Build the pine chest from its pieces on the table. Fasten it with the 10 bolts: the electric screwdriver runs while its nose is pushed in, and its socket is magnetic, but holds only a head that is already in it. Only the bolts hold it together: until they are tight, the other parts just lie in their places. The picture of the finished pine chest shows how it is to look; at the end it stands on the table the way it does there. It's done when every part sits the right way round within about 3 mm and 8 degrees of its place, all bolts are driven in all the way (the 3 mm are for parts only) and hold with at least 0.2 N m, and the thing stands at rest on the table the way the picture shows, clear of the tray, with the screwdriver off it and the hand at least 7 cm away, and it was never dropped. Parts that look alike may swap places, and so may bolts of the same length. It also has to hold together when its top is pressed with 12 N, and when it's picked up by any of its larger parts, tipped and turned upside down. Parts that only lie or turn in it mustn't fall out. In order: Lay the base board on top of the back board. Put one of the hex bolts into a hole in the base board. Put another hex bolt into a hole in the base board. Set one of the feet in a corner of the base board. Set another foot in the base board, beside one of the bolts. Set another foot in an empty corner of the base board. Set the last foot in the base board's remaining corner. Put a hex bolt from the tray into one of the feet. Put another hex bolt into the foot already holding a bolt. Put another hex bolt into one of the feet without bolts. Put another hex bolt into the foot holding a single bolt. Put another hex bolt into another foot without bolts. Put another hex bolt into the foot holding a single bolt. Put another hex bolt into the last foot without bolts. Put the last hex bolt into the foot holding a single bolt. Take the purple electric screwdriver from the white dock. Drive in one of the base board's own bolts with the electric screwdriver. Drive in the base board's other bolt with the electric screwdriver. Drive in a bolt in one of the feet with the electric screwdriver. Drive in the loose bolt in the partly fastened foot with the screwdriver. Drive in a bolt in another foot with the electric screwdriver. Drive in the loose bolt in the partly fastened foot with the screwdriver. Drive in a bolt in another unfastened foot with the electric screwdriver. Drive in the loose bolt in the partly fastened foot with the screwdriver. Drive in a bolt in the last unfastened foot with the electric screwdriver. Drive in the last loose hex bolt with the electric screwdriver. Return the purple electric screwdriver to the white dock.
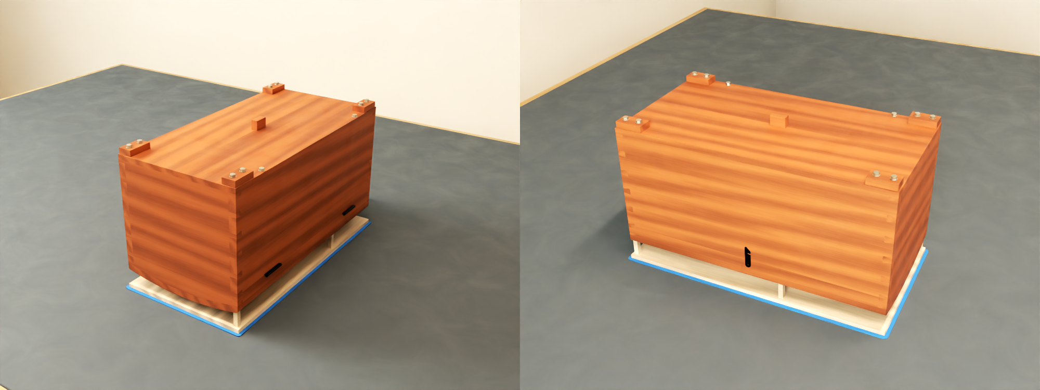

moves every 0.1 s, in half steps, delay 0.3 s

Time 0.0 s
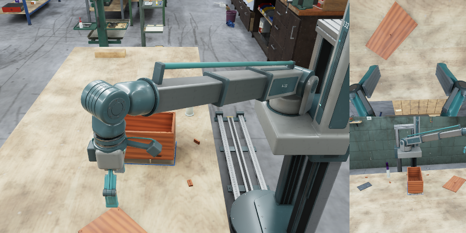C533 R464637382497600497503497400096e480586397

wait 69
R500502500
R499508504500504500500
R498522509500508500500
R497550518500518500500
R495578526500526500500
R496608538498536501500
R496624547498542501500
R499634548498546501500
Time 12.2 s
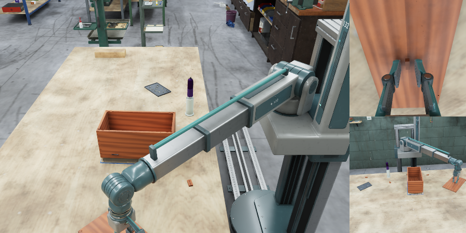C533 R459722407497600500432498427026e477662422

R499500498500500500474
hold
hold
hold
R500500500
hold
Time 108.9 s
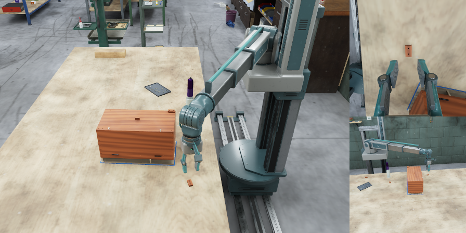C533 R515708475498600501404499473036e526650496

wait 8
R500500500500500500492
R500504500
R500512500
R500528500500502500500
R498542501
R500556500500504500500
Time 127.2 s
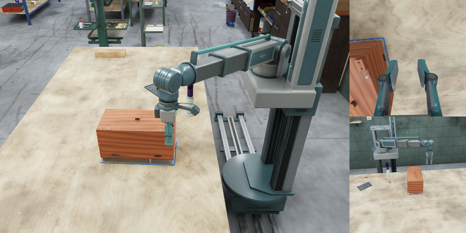C533 R495674481500600496493496400036e509620499

R508500647493520496500
R511502649493520496500
R509502651493522496500
R508502654493522496500
R505500652493524496500
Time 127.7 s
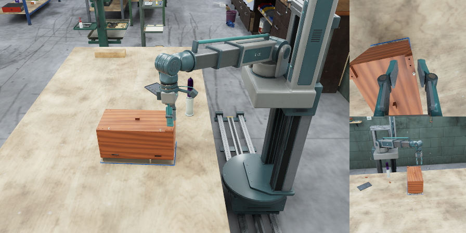C533 R497674510503600492481492402036e511620528

R505500650493524496500
R507500650493526498500
R509500649493528498500
R509500651493528498500
R508500654493530498500
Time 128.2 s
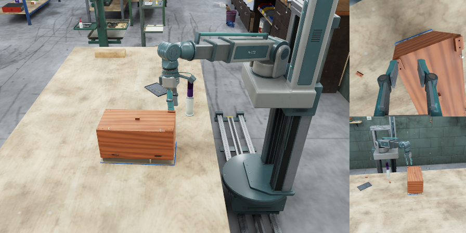C533 R498674539504599485467487407036e514621558

R507500652493530498500
R507502650493532498500
R509500649493534498500
R509500649493534498500
R509498649493536498500
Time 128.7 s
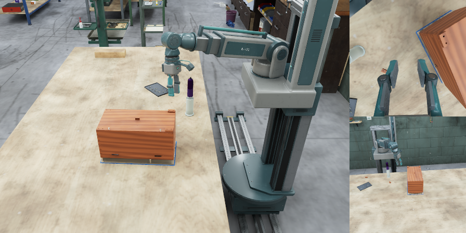C533 R500674567502598479449483415036e519622586

R509498649493536498500
R507502650493538498500
R507506650493538498500
R512516648493538496500
R518528647492536494500
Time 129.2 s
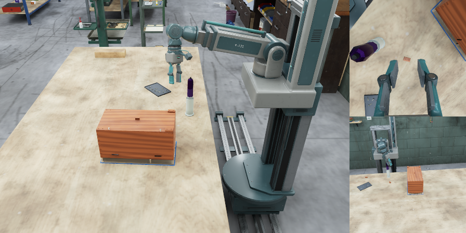C533 R502674596498596474431480430036e524623613

R531542639490536488500
R540556634490536486500
R546566626489536482500
R547572622487536483500
R546572620484538482500
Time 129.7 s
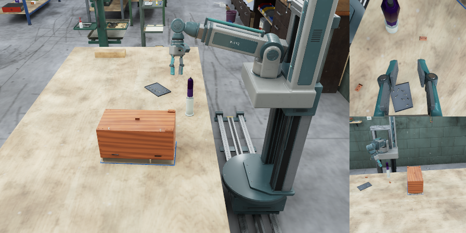C533 R505677624494595469416478451036e529627638

R544572621484538482500
R545572624483538482500
R545572624483538484500
R548572626481538485500
R545568624482538486500
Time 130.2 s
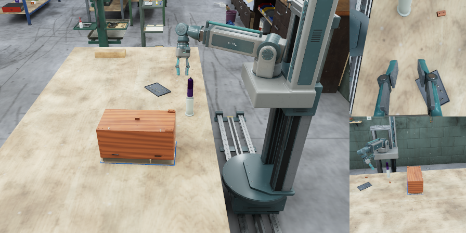C533 R513690647496592460404485475036e535639661

R541562615482534488500
R535554604483530490500
R528540577488522493500
R521528552493516496500
R512516528
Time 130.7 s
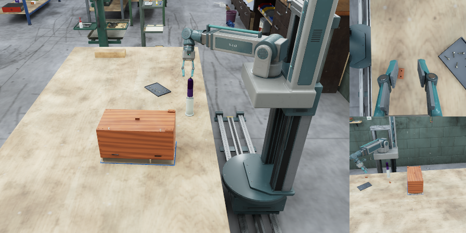C533 R522703670493586449400493501036e543652686

R506510515
hold
hold
hold
hold
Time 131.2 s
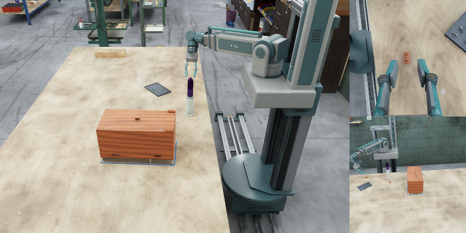C533 R526709681490583445401496512036e547658697

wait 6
R500500500500500500492
R499504498
R498512494
R500526485500502500500
R500540477
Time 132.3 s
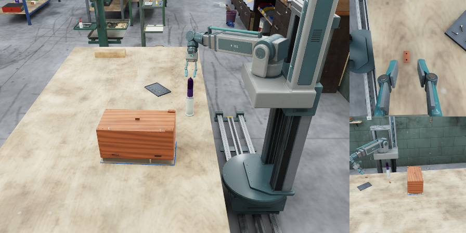C533 R526709681490583446401496512032e547659697

R502550468500504500500
R501552466
R500548471
R500542477500502500500
R498534486
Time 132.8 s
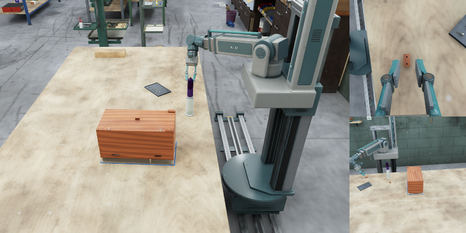C533 R526715678489583446401496514028e547663695

R499526490
hold
R499508496
R499504496
hold
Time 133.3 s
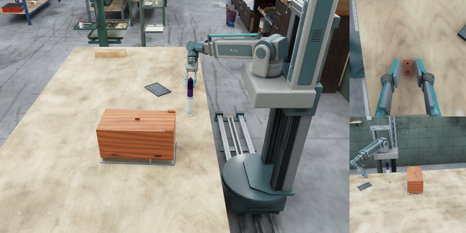C533 R526722674489583446401496515028e548669691

hold
R500502500500500500472
hold
R500500500
hold
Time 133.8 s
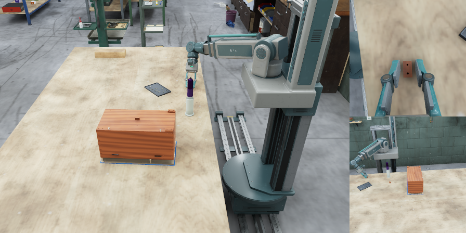C533 R525723673489583446401496515028e547670690

hold
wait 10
R500498500
R500494500
R500484500
R498474499501496502500
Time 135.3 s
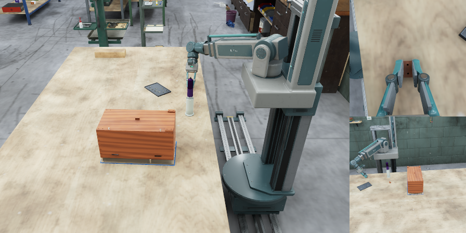C533 R525723673489583446401496515016e547670690

R491466490504488505500
R483464478507476510500
R473466462513462517500
R465470448517448524500
R456472438521436529500
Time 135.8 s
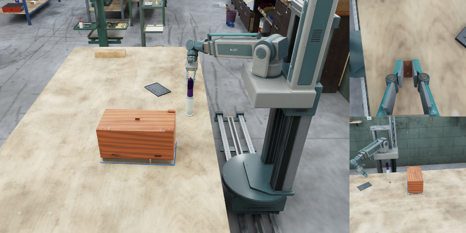C533 R525719673489584446401494511016e547667690

R450474431520430534500
R449476429520426534500
R449476429520426534500
R451476431519426532500
R451476431519426532500
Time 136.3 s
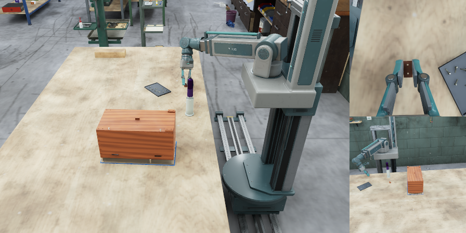C533 R518714664493588453404481478016e540660679

R451478431519424532500
R450478431517424531500
R448478434517424531500
R448478434516424529500
R448478434518424528500
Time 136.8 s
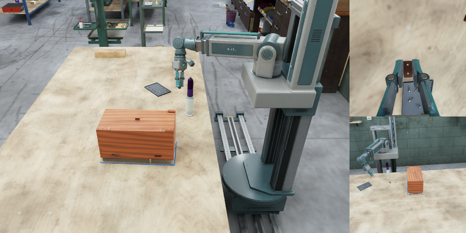C533 R508710650495593464437469429016e531654663

R450478431518424528500
R449476429518422528500
R447476430516422529500
R447474428518422526500
R446474426518422526500
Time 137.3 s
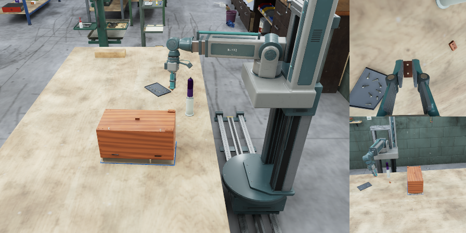C533 R497705638494596473486473405016e523649648

R443472423517422524500
R442474421519422524500
R440474421519422524500
R440474426519422524500
R440472426521422523500
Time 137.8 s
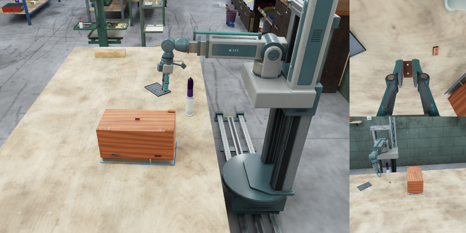C533 R486700624489598481540487409016e517644632

R439472424521424521500
R440474421522424521500
R442474419522422521500
R442472419524422520500
R442470419526422520500
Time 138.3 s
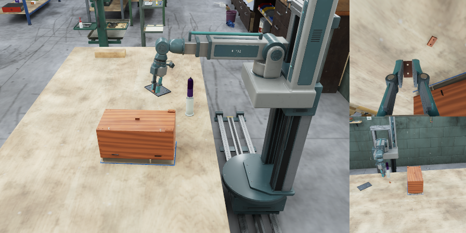C533 R474695610483598488580507440016e510640617

R442470419526424520500
R442470421528424517500
R440470419528424517500
R438470420530424517500
R437472418530424519500
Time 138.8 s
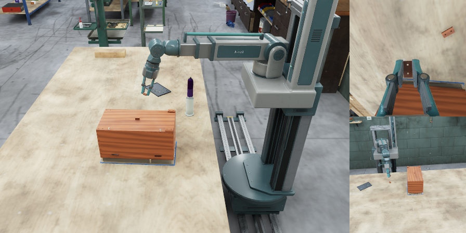C533 R462689594474597494596525490016e503636601

R439472415532424518500
R439472415534424517500
R440470413535426515500
R440470413535426515500
R441468415537426514500
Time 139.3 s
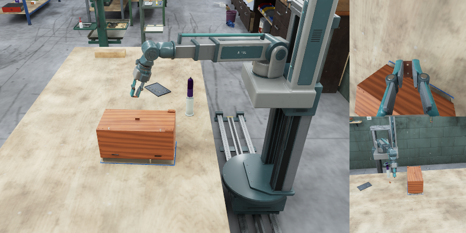C533 R450683578465594499584532543016e496633586

R441468415538428516500
R438470413540428516500
R439470415542430515500
R439472417541432513500
R447480428537440513500
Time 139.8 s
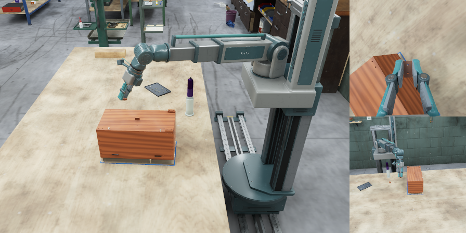C533 R439677561455589503550522584016e490630570

R454494438532450510500
R467508457523464508500
R478520475
R490522486
R496518495502496501500
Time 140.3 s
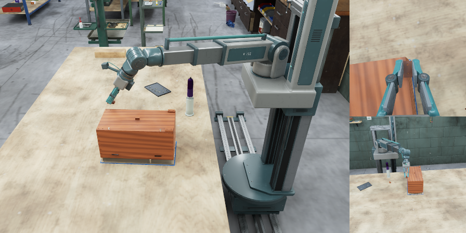C533 R428673546446584505511501599016e483628556

R499512496
hold
hold
hold
hold
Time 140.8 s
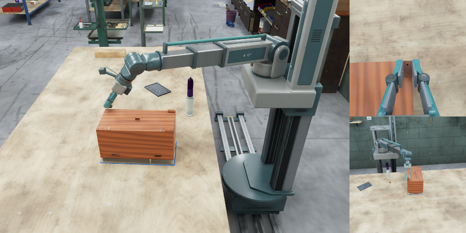C533 R427677544445583506504496600016e481632553

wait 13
R498500499
hold
hold
hold
hold
hold
hold
hold
hold
R500506500
R500512500
R500518500
R500518500
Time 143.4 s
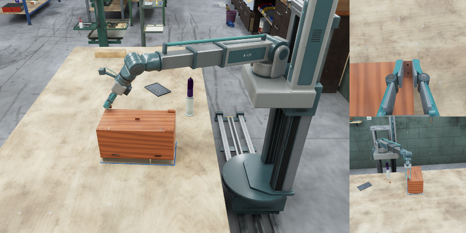C533 R426677544445583506504496600016e481632553

R500516500
hold
hold
hold
hold
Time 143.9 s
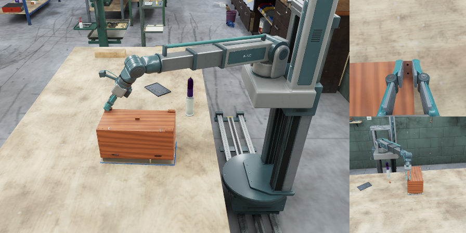C533 R426680544445583506504496600016e481634553

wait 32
R500500500500500500515
R500500500500500500508
hold
hold
hold
hold
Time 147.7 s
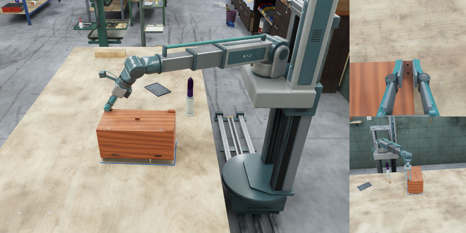C533 R426680544445583506504496600022e481635553

hold
R498498501
R498494499
R498486499
R498476501
R500466500
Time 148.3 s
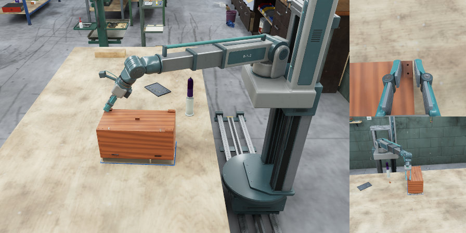C533 R426680544445583506504496600024e481635553

R500460500
R500464500
R500472500
R500482500
R498488501
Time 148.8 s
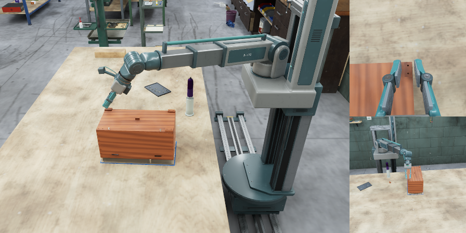C533 R426675543445583506504496600024e481631553

hold
hold
hold
hold
hold
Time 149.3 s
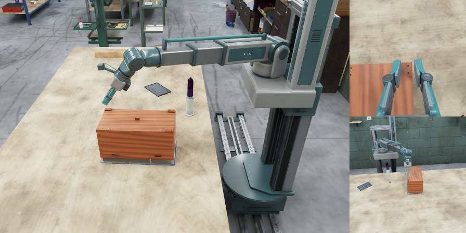C533 R426672544445583506504496600024e481627553

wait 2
B500506500
B500519500
B500536500
B500548500
B500552500
B500548500
B500537500
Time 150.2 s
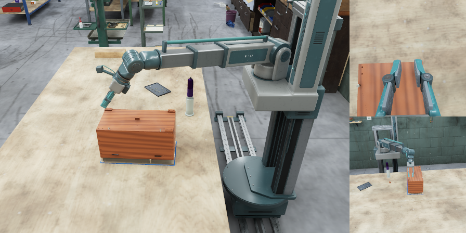C533 R426672534445583505504496600024e481627546

B500520500
hold
hold
hold
hold
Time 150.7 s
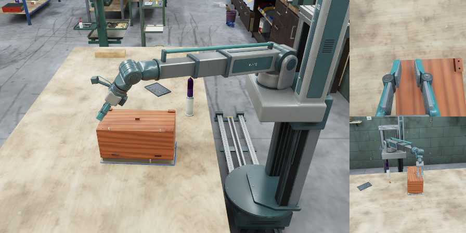C533 R425672514445583506504496600024e480627524

hold
hold
hold
hold
hold
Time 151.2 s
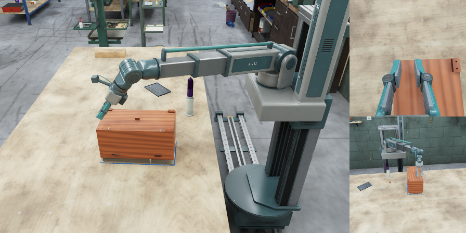C533 R425672515445583506504496600024e480627525

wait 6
R501500502500502500500
R504500507498506499500
R511500516493512498512
R521500531486526496500
R534500549479540493500
R545502564474554491500
R552502575470564488500
R557500584470570488500
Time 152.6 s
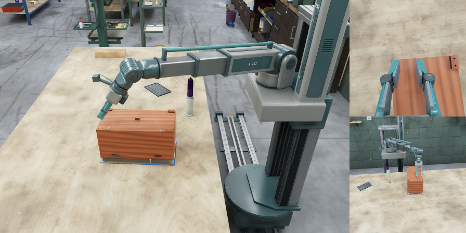C533 R426672517445584506508498600030e481627526

R557498586470572488500
R557498584471574487500
R554498582472574489500
R554498582474576489500
R554500582474576491500
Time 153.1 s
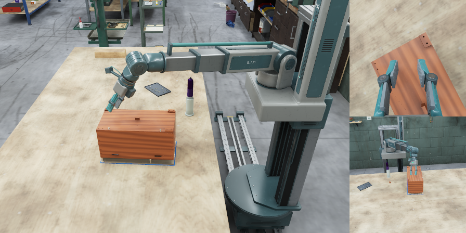C533 R436672531455589509548515586036e486625536

R554502582476576490500
R556512582478578489500
R556524582482578486500
R556540582486578485500
R555554584489578482500
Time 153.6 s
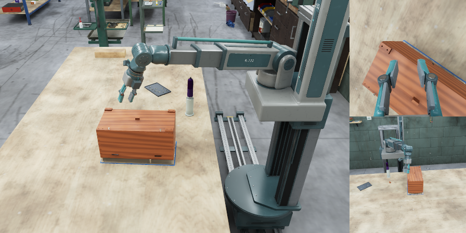C533 R446672548467594511584524549036e490623549

R554564582491578482500
R552570581492578479500
R553570577494578479500
R556570574498578478500
R560568573500578479500
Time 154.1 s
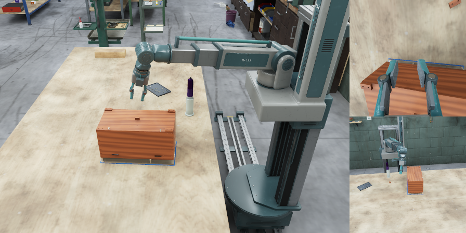C533 R457680564483598514598518498036e492627561

R557568571504578478500
R556566574506578478500
R555564572508576477500
R553560572508574477500
R549554565509568479500
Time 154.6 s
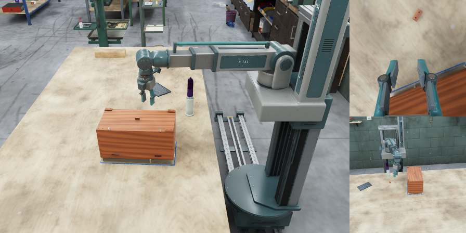C533 R469693579504599515585504448036e491638572

R540546555509558481500
R526532541508540485500
R515520525506524490500
R506510515503514495500
hold
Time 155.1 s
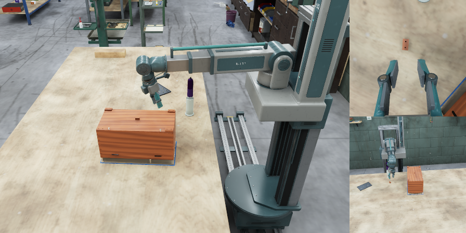C533 R479705592525596512552497415036e489649585

hold
hold
R500502500
hold
hold
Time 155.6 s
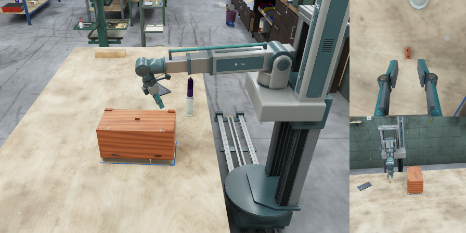C533 R481707596530595511541497409036e487652588

R500500500
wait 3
R500500500500500500492
R502504501
R504512501
R509524504500498500500
R514538506500496500500
R519554509
R520562511500494500500
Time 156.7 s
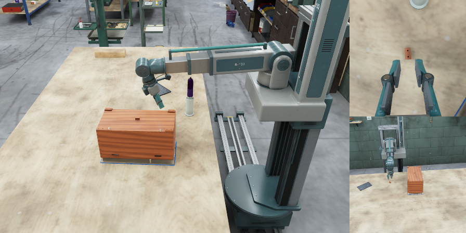C533 R481708596530595511541497409028e487652588

R520560511
R517552508
R512540505
R507530502
hold
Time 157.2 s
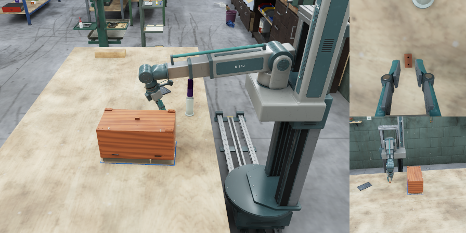C533 R484718597530595512544497410028e491660589

R502510499
hold
hold
R500502500
R500502500500500500472
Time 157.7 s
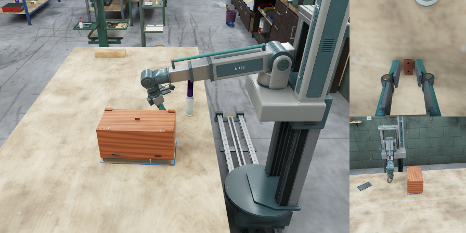C533 R486723598530595512544497410028e492665590

hold
hold
hold
hold
hold
hold
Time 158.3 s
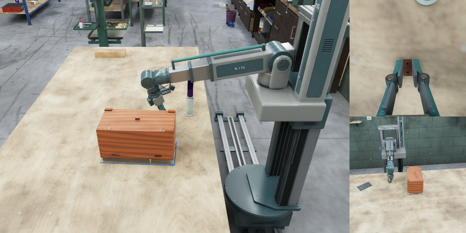C533 R486724598530595512544497410016e492666589

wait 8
R499498498
R499494498
R499482496500498500500
R496470495500496500500
R490456486497486503500
R480444474494474508500
R467432455491458511500
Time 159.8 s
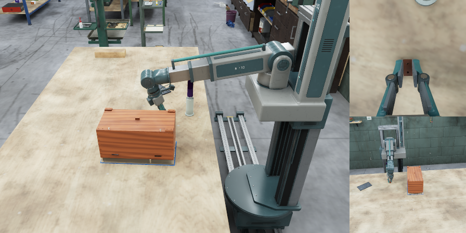C533 R486723598530595512544497410016e492665589

R457424437487442514500
R449416423486430516500
R447412415486424518500
R443410414486422518500
R439408415489420520500
